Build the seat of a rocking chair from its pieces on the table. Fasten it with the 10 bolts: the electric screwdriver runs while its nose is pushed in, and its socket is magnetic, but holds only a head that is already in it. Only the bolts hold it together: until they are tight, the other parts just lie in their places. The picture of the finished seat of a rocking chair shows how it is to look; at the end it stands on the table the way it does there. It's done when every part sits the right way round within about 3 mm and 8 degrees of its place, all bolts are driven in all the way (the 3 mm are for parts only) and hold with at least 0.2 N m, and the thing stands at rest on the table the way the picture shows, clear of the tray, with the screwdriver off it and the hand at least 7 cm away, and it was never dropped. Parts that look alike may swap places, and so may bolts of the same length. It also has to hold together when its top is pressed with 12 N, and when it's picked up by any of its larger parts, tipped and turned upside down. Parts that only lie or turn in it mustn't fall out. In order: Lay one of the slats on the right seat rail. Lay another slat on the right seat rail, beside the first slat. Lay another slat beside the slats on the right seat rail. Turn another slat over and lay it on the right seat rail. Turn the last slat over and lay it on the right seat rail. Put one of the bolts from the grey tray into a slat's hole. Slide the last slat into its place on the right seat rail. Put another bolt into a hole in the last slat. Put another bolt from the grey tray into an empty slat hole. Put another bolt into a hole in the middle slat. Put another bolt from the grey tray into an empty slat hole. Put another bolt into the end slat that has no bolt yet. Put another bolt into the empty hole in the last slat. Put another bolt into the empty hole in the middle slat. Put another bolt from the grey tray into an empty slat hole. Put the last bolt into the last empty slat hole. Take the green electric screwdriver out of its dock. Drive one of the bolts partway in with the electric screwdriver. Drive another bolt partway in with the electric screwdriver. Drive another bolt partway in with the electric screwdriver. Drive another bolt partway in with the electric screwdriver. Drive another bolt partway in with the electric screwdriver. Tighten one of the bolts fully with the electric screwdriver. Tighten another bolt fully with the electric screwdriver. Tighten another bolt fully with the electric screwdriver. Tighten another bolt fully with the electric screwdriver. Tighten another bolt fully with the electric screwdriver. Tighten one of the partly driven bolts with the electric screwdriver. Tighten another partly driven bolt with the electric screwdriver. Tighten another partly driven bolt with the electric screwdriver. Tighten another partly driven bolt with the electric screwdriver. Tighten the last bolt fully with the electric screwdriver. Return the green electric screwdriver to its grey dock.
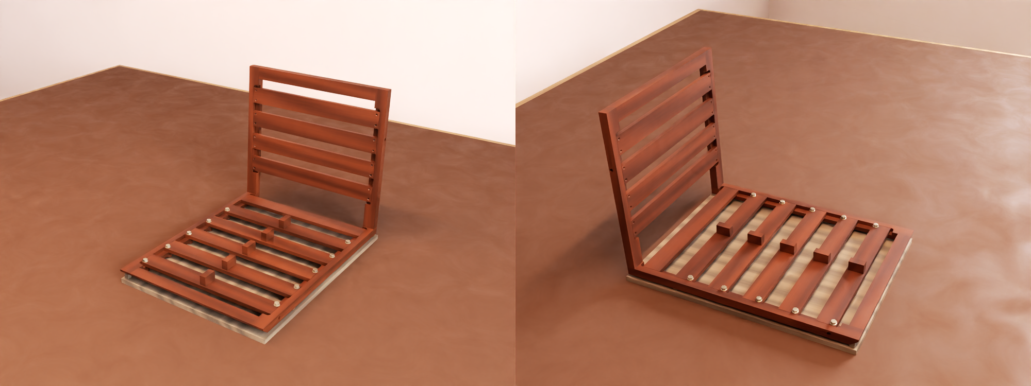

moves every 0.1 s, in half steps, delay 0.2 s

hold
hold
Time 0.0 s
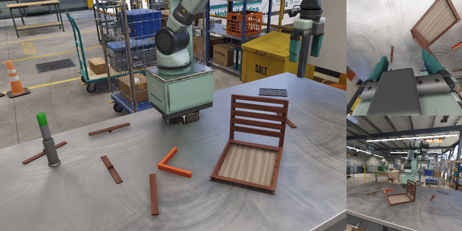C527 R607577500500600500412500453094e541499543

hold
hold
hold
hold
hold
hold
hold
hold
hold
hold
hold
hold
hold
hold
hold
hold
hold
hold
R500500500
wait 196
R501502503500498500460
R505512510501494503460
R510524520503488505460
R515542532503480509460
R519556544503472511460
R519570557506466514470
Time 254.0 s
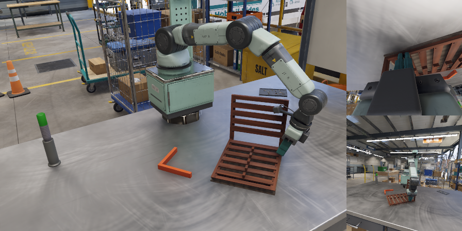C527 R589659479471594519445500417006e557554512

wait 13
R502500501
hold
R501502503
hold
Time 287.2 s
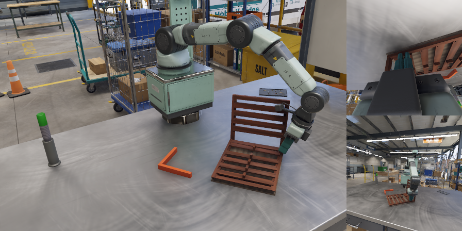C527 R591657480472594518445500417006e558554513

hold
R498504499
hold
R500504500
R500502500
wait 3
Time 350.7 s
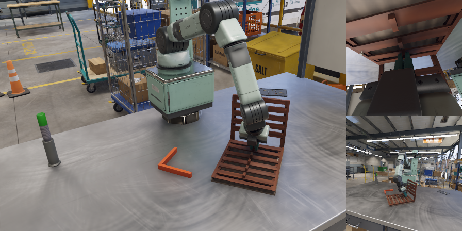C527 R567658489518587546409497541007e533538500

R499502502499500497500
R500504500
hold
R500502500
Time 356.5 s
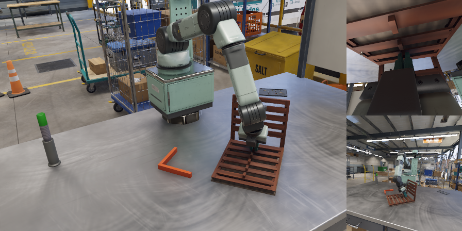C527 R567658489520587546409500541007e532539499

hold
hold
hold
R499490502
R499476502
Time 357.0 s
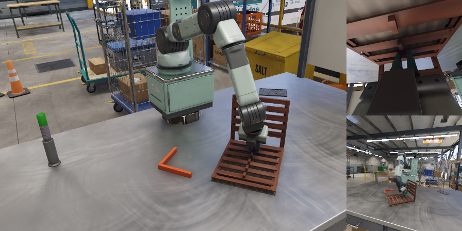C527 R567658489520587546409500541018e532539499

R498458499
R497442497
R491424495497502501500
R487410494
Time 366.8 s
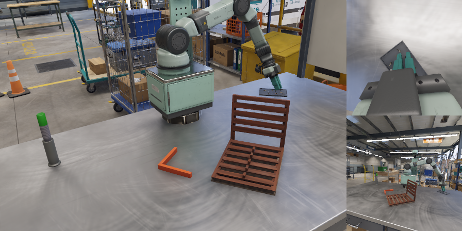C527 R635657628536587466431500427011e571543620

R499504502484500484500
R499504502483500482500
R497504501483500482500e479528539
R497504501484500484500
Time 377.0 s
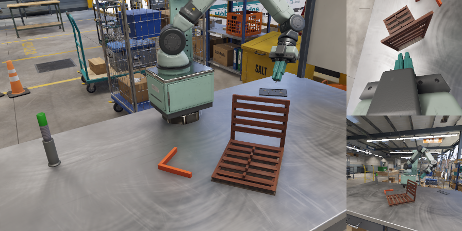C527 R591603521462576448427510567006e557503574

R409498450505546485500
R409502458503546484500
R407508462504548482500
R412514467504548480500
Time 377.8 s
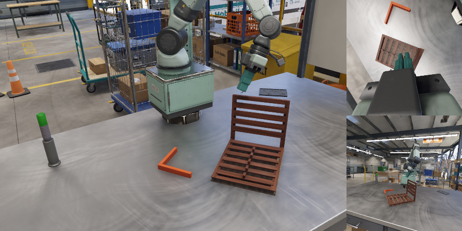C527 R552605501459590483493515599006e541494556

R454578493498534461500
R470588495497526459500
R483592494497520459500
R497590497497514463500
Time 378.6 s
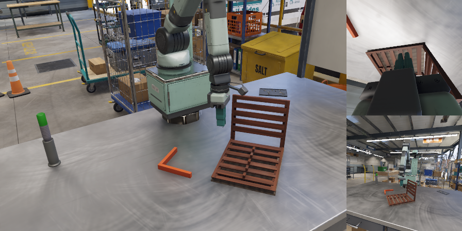C527 R537639497506599492540505591006e523502522

R515554501497500484500
R513538500497498489500
R509524499
R504514499
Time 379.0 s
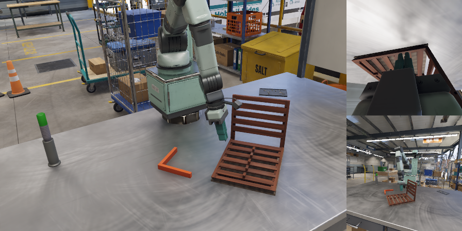C527 R540653497522597489542501591006e508517503

hold
hold
hold
hold
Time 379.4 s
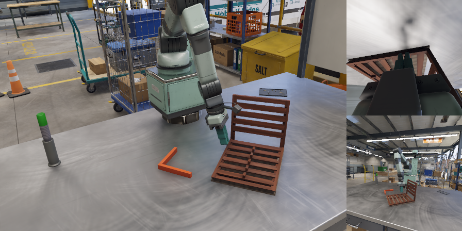C527 R541657497524596489541500591006e507521500

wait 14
R503500499
R505500497
R508502496
R508504496
R506504496
R505502497
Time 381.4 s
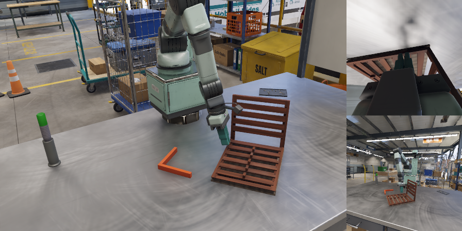C527 R542657496524596489541500591006e508521500

R503502499
R501504498
hold
R500502500
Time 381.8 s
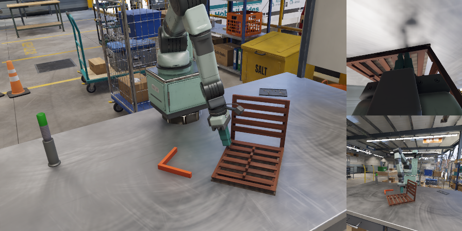C527 R543657496524596489541500591006e509522500

R501502503
R499504502
hold
hold
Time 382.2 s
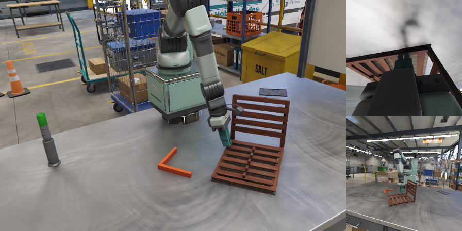C527 R543658496524596489541500591006e509522500

R501500498
hold
hold
hold
R502500501
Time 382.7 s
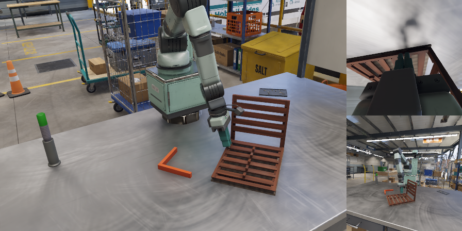C527 R543658496524596489541500591006e508523499

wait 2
R499502502
hold
R500502500501500498500
R500500500499500496500
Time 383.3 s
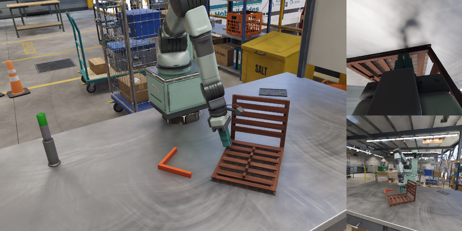C527 R543658496524596489541500591006e509523499

R500500500497500495500
R500502500496500492500
R498502499496500492500
R498502499496500492500
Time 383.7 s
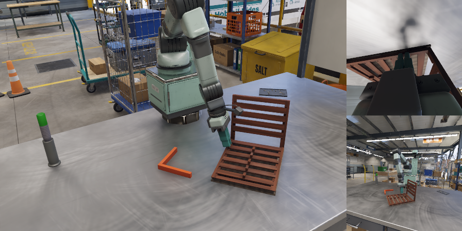C527 R543659496527596488541500591006e506524498

R500500500498500493500
R500500500
R500502500
R500504500
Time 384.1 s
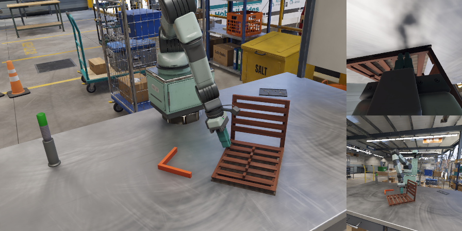C527 R543659496532594486541500591006e500527496

hold
R500502500
R500504500
hold
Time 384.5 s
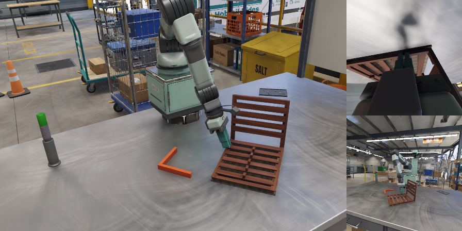C527 R543659496532594486541499591006e499527496

hold
hold
hold
hold
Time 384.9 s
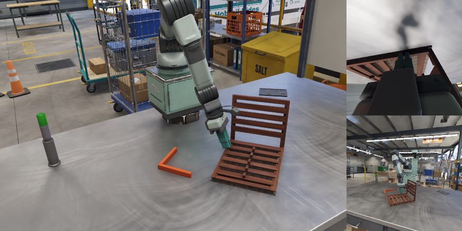C527 R543660496532594486541499591006e499528495

hold
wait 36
R500500500500500500505
hold
hold
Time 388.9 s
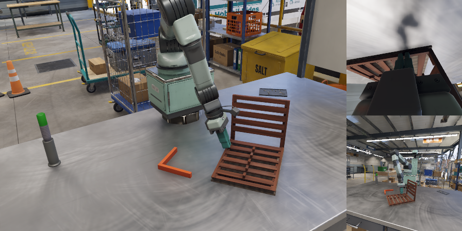C527 R543660496532594486541499591006e499528495

hold
R500498500
R502486501
R503472499
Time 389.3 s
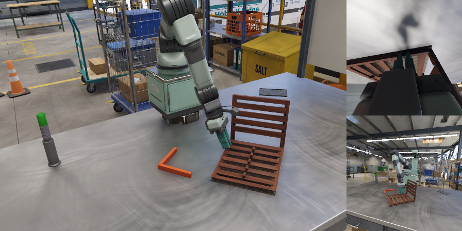C527 R543660496532594486541499591011e499528495

R501454498
R499438497
R501422496499502502500
R504412495501502504500
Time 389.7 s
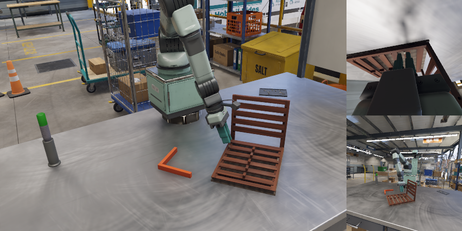C527 R543652496532594486541500591011e499522499

R508402496500500506500
R513400498502496507500
R523402501501492509500
R532404506501486511500e542436604
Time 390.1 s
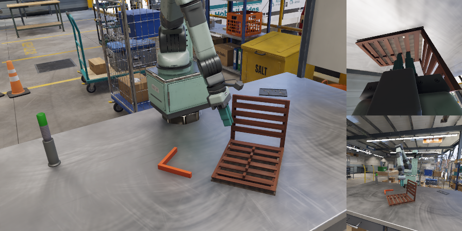C527 R544632495529595486541501591011e500503515

R544410521501476515500e540452597
R551424538503466518500
R558444555502454520500
R563466567502444520500
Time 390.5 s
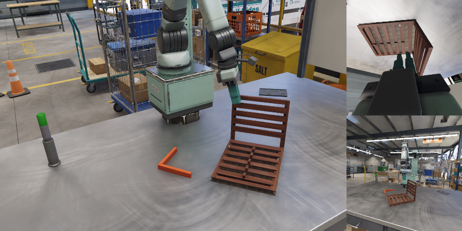C527 R552612498521597490527504596011e508489537

R565486578502438520500
R564502582503434518500
R564514588501430515500
R559522584500434513500
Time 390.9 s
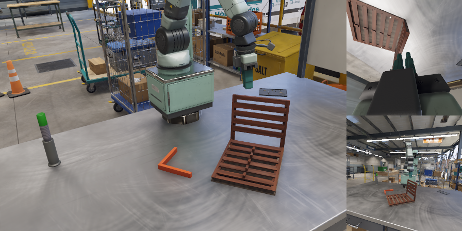C527 R565605513509600498484503599011e515486547

R558526586500432513500
R555528583499434510500e554522496
R554530585498434508500
R554534585498434506500
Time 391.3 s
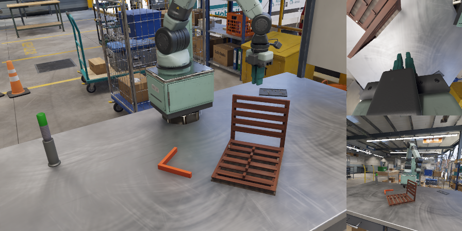C527 R579610532499600500436499577011e526489548

R554536585498434506500
R556538581497436503500
R556540579494438500500
R558542580494438498500
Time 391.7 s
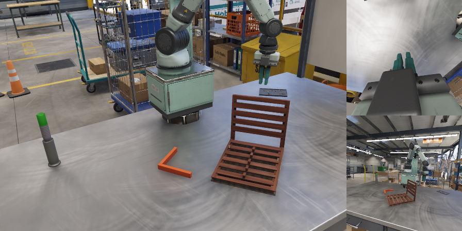C527 R590618551495600496407496537011e540495550

R559538578495442496500e560538530
R559536578493444496500
R561538579492444493500
R560538580492444493500
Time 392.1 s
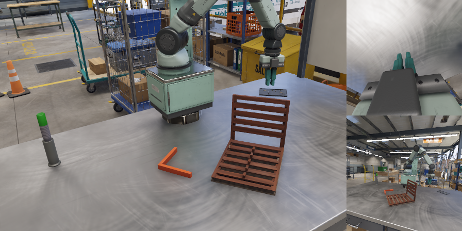C527 R603626568499599490400498492011e554503556

R556538579492446491500
R556538581491448489500e542542553
R554538579491452489500
R552540580491454489500
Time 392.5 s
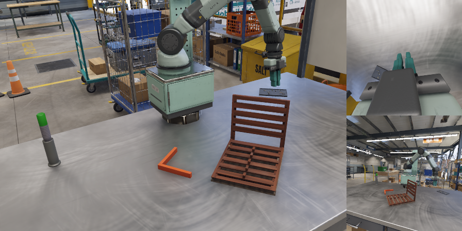C527 R616635586510598485413501452011e565512567

R553538584491454489500
R552536586489454488500
R551536590490456486500
R548536587490460486500
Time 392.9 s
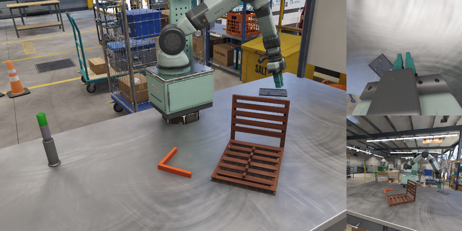C527 R628644604523596484435503424011e572522580

R542534583492462487500
R536530571492466487500
R530526558494474487500
R524522548495482490500e505534531
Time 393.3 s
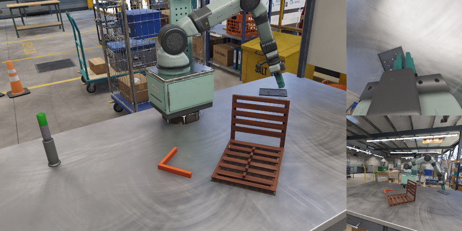C527 R637651622536592486462501408011e576533595

R517516531497488495500
R511512518499492497500
R506506508
hold
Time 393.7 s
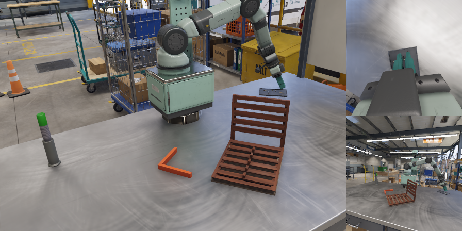C527 R642656631543590488474500403011e577541602

hold
hold
hold
hold
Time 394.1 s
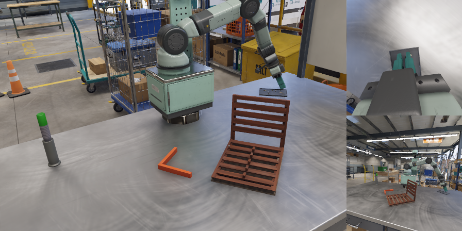C527 R642656632544589488475500403011e577542603

hold
hold
hold
hold
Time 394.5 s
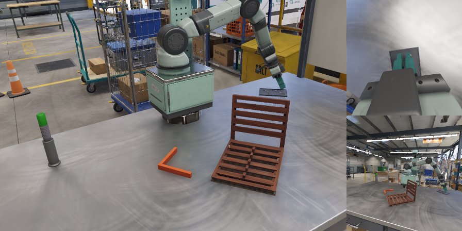C527 R642656632544589488475500403011e577542603

hold
hold
hold
hold
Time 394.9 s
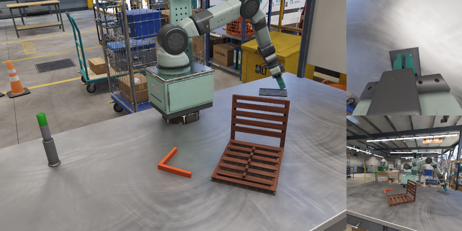C527 R642656632544589488475500403011e577542603

hold
hold
hold
hold
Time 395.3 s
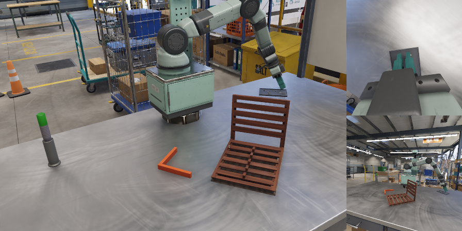C527 R642656632544589488475500403011e577542603

hold
hold
hold
hold
